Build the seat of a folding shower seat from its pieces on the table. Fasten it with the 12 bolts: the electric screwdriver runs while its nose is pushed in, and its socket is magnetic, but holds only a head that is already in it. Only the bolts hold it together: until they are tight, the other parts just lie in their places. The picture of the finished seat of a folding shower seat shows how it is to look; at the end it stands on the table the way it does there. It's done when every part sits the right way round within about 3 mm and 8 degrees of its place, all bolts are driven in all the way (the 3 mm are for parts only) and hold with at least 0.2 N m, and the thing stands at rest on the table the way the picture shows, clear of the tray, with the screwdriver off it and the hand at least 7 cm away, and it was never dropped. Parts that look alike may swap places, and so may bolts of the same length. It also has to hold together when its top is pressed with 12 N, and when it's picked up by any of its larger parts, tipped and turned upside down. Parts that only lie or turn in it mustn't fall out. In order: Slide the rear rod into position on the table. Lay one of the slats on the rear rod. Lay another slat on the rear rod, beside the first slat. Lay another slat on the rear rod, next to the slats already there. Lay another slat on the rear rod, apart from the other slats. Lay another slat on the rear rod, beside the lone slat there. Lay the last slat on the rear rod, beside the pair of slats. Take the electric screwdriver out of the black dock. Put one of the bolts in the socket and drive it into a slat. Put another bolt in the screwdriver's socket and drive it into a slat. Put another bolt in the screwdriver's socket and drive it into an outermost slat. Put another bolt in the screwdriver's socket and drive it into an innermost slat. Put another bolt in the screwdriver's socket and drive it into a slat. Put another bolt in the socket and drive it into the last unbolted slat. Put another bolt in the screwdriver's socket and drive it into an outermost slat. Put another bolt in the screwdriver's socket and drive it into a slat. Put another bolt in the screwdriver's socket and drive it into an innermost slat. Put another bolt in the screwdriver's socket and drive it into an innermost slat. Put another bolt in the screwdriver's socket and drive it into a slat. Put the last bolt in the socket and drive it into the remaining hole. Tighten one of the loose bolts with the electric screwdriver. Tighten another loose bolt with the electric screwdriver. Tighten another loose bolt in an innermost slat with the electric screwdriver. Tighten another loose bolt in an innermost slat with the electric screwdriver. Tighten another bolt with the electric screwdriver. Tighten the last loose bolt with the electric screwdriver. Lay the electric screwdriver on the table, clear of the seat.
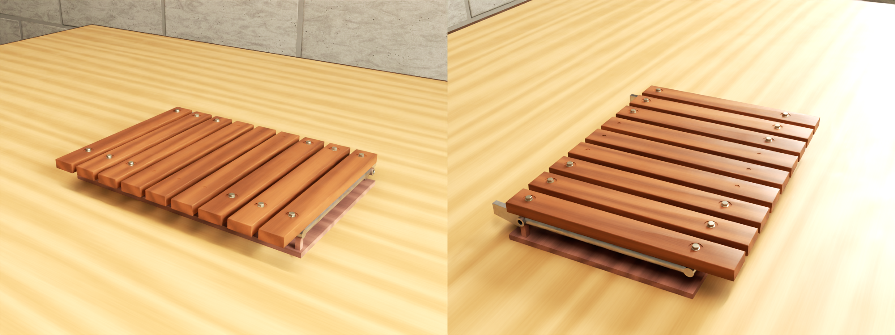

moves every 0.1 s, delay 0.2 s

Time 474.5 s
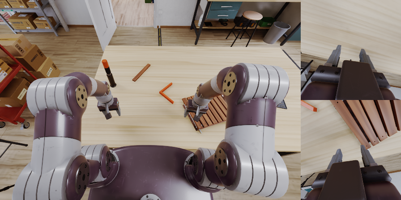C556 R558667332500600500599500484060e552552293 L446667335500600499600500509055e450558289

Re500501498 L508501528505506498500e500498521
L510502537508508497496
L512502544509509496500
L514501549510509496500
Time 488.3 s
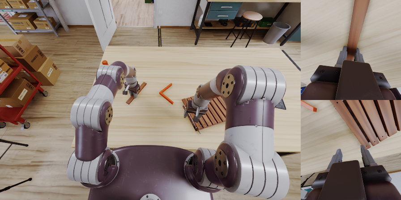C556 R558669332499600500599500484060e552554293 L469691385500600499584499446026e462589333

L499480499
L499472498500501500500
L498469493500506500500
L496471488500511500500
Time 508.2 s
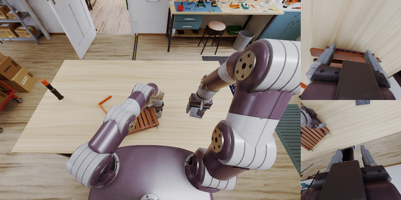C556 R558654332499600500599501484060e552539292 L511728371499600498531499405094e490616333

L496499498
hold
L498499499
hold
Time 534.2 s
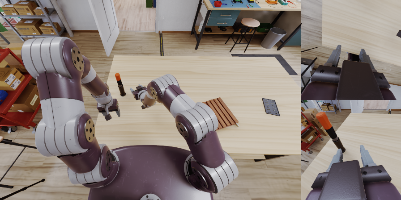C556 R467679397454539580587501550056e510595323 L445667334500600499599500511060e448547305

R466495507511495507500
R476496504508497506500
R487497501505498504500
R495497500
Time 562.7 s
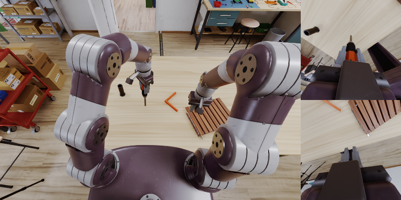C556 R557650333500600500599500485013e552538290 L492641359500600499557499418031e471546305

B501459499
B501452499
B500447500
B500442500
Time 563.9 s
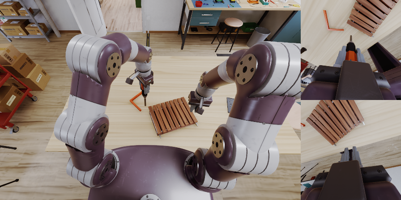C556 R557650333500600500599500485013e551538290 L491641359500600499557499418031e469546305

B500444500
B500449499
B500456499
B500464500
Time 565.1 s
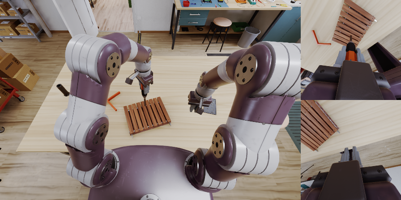C556 R556650333500600500599500485013e551538290 L491641359500600499557499418031e469546305

hold
hold
hold
hold
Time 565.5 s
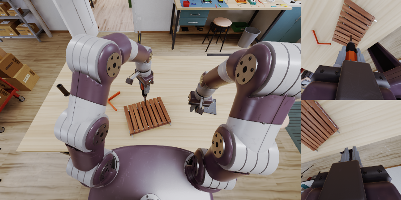C556 R557651333500600500599500485013e550538290 L491641359499600499557499418031e469546305

hold
hold
hold
hold
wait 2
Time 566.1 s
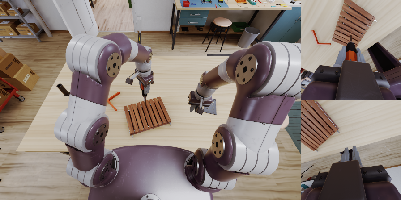C556 R557650333500600500599500485013e551538290 L491641359500600499557499418031e469546305

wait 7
R500500499
R504503501
R508506503500501500540
R514512507500501500540
R520518511500501500532
R526523513
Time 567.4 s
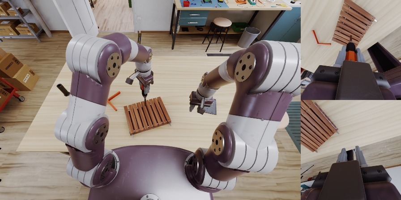C556 R561654335500600500599500485053e553541294 L491641359500600499557499418031e469546305

R530526515501502499500
R530527516501502499500
R530527516501502499500
R530527516
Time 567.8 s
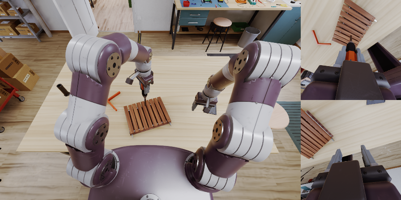C556 R573666342499600500598501482062e561549306 L491641359500600499557499418031e469546305

R531527517501502499500
R532528517
R532528518501502499500
R532528519501502499500
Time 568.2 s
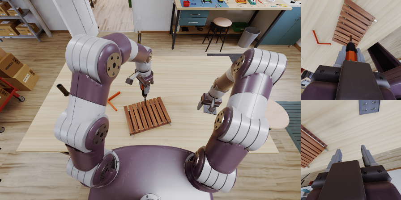C556 R587678350499600500598501480062e572562316 L491641359500600499557499418031e469546305

R531528518500502499500
R531527517
R530526516501502499500
R528527514
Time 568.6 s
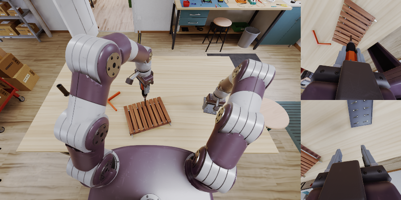C556 R599690357499600499597501477062e579574321 L491641359500600499557499418031e469546305

R525527513501501499500
R518524510501501499500
R511520506
R505514503
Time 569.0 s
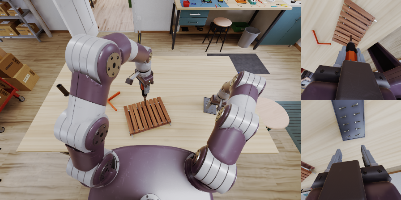C556 R612703364499600499597501475062e587593325 L491641359500600499557499418031e469546304

R502508501
R500503500
hold
hold
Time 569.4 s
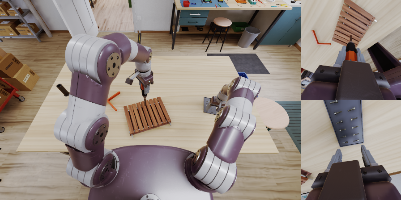C556 R614708365499600499597501475062e589599326 L491641359500600499557499418031e469546304

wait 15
R499500500
R500503501
R501508502
R503513505
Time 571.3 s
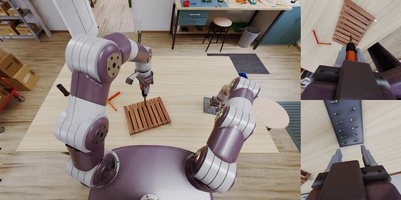C556 R614709365500600500597500475062e589600326 L491641359500600499557499418031e469546305

R503516505
R502515504
R501512503
R499507500
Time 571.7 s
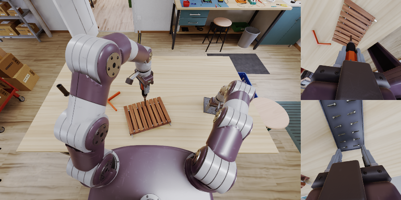C556 R615715367499600499597501475062e589608327 L491641359500600499557499418031e469546304

R498503499
hold
hold
hold
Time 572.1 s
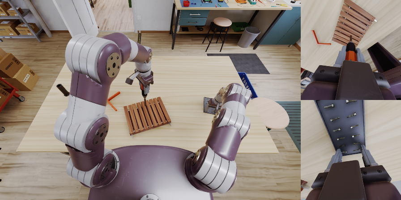C556 R615719368499600500597500475062e589611327 L491641359500600499557499418031e469546304

hold
hold
hold
R499499499
R499500499
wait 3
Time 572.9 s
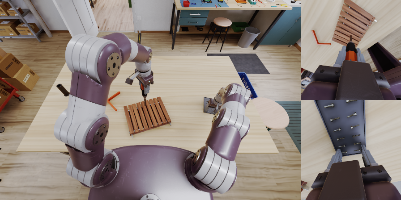C556 R615719368500600500597500475062e589611327 L491641359499600499557499418031e469546305

hold
hold
hold
hold
hold
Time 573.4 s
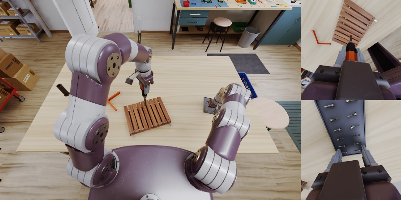C556 R615719368499600500597500475062e589611327 L491641359499600499557499418031e469546305

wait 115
R499498499
R499496499
R499493500
R499492500
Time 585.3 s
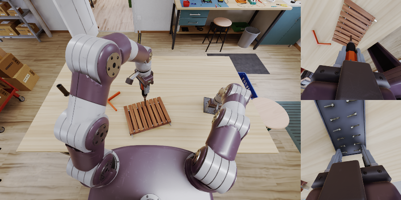C556 R615719368499600500597500475062e589611327 L491641359499600499557499418031e469546304

R499492499500500500470
R500495499
R501498498
R503499498
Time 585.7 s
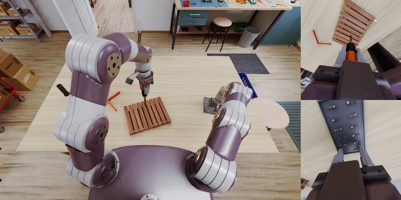C556 R615716368500600500597500475032e589609327 L491641359500600499557499418031e469546305

R505498498
R505498497
R505498497
R505499498
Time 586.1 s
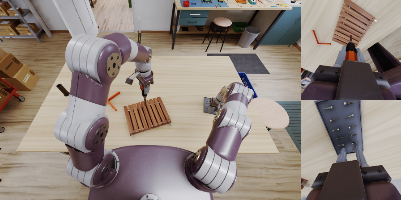C556 R617716368499600500597501475032e590609326 L491641359499600499557499418031e469546304

R503499498
R501499499
R500500499
R500502499
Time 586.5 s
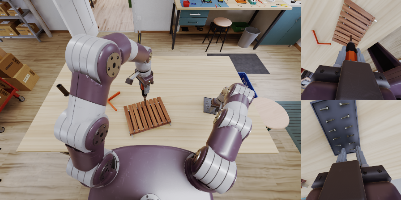C556 R619716367499600500597501475032e591610326 L491641359499600499557499418031e469546304

R499503499
R499503499
R499502499
hold
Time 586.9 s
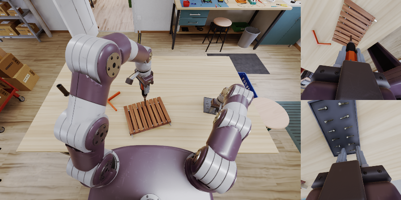C556 R619718367499600500597501475032e591612326 L491641359499600499557499418031e469546304

hold
R499499499
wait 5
R499499499
R499500499
R499501500
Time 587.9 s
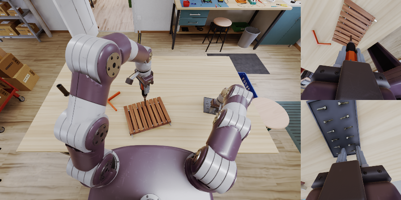C556 R619719367499600500597500475032e591612326 L491641359499600499557499418031e469546305

R498501500
R498501499
R499500498
R499498499
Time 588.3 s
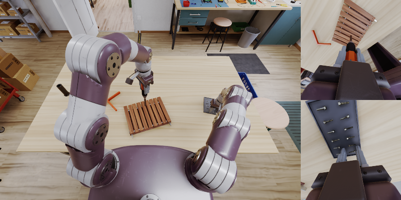C556 R619720367499600500597500475032e591614326 L491641359499600499557499418031e469546304

hold
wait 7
R499500498
R499503498
R499505499
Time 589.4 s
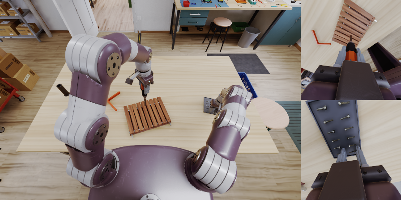C556 R619720367499600500597500475032e591613326 L491641359499600499557499418031e469546305

R499507499
hold
hold
hold
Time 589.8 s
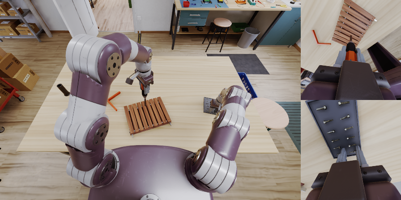C556 R620720368500600500597500475032e592615327 L492641359500600499557499418031e470546306

R499506498
hold
hold
hold
hold
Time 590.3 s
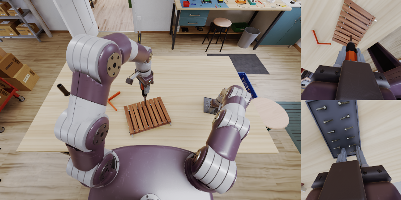C556 R619720368500600500597500475032e592614327 L492641359500600499557499418031e470546306

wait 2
B498500500
B495501500
B492502500
B490503500
B488503500
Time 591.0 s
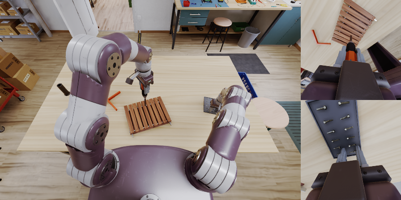C556 R620720368500600500597500475031e591614326 L491641359500600499557499418031e470546305

B487503500
B487503500
B487503500
B489503500
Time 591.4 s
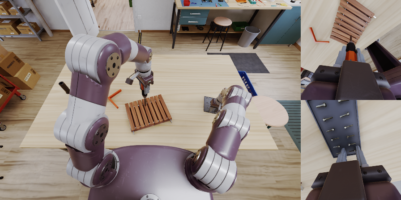C556 R620720369500600501597500475032e591614326 L491641359500600499557499418031e469546304

B492502500
B495501500
hold
hold
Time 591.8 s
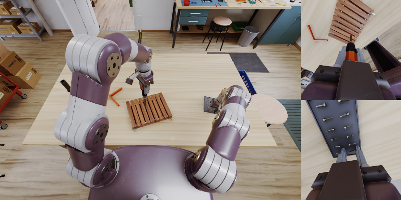C556 R620720369500600501597500474032e591614326 L491641359500600499557499418031e469546305

hold
hold
hold
hold
hold
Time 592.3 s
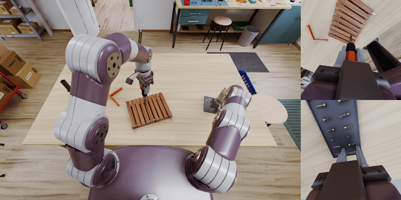C556 R620720369500600501597500475032e591614326 L491641359500600499557499418031e469546304

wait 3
R499499499500500500500
hold
hold
R499498499
R499497499
R499494500
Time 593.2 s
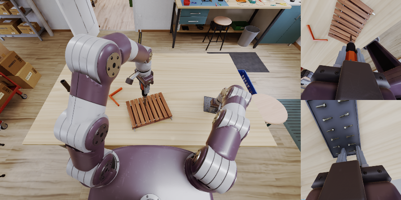C556 R620720369500600501597500474032e591614326 L491641359499600499557499418031e469546304

R500491501
R500483501
R499476500
R498467500
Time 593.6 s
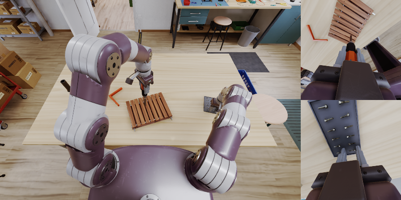C556 R620717369500600501597500475032e591611326 L491641359499600499557499418031e469546304

R498459501
R499459500
R500463499
R500472498
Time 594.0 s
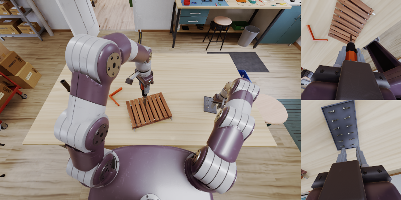C556 R619702370501600502597500475032e590597325 L491641359499600499557499418031e469546304

R500481498
R500489499
hold
hold
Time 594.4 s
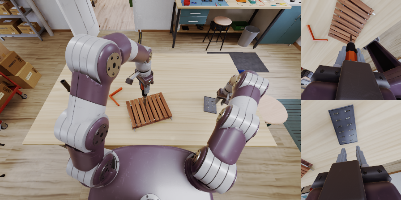C556 R620691370500600501597500475032e589590324 L491641359499600499557499418031e469546305

hold
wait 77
R499498499
R499494499 L499494499
R499486499e500488501 L499486499e500488501
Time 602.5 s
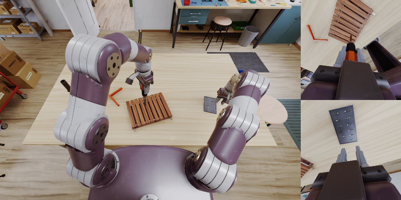C556 R620691370500600501597500475032e589590324 L491641359499600499557499418031e469546305

R499478499 L499478499e501479502
R499475499 L499474499e501475503
R498475498 L499474498e501475502
R499477499 L499477498e501479502
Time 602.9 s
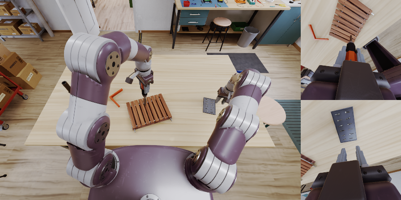C556 R620690370500600501597500475032e589590324 L491640359499600499557499418031e469546304

R499483499 L499483499
Le500494502
hold
hold
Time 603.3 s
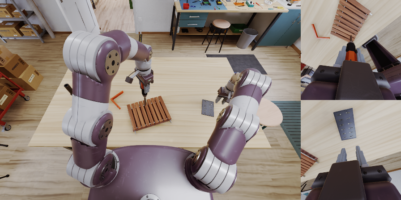C556 R620689370500600501597500475032e589588324 L491639359499600499557499418031e469544305

hold
hold
L498497498
hold
